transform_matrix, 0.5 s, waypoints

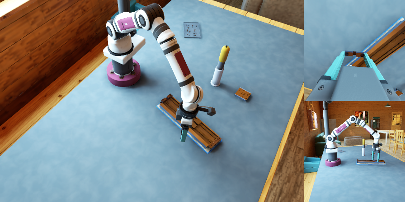R 434 -167 66, -1 0 -100, -41 91 0, 61. Camera 606 -670 946, -33 51 -80, 84 55 0
matrix: -0.913 -0.407 -0.010 0.434 -0.407 0.913 0.001 -0.167 0.009 0.005 -1.000 0.066; gripper: 0.061

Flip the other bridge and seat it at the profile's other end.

matrix: -0.984 0.179 -0.004 0.544 0.179 0.984 -0.003 -0.121 0.003 -0.004 -1.000 0.063; gripper: 0.051
